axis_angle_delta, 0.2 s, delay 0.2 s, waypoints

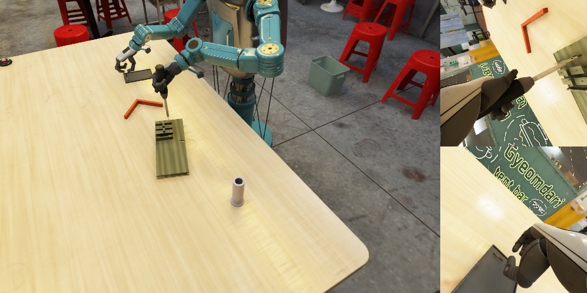R 591 -221 35, 12 -1 -99, 99 -11 12, 3, tips 17 34 107, 18 61 108, 6 43 74. L 594 290 210, 68 57 -46, -58 80 13, 0, tips 67 -96 78, 21 -32 74, 5 -29 64. Base. Camera 839 1181 833, -36 -61 -71, -87 50 1

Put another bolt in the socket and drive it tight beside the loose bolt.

right position: 0.0 0.0 0.1; rotation: 0.47 0.24 0.85 0.2; gripper: 0.3; thumb: 0.0 0.0 0.0; index: 0.0 -0.1 0.0; middle: 0.0 0.0 -0.1
left position: -0.1 -0.1 -0.5; rotation: -0.45 0.21 -0.87 0.3; thumb: -0.2 0.0 0.2; index: 0.0 -0.1 -0.8; middle: 0.1 -0.6 -0.6
base: 0.0 0.0 0.0
